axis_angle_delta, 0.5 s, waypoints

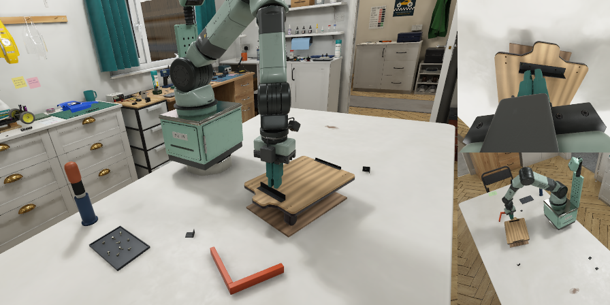R 411 -193 133, 0 0 -100, -100 -3 0, 6. Camera 717 -763 517, -57 71 -41, 80 59 -8

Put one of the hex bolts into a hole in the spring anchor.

position: 0.8 -1.8 -1.1; rotation: -0.03 -0.03 -1.00 7.0; gripper: 0.0
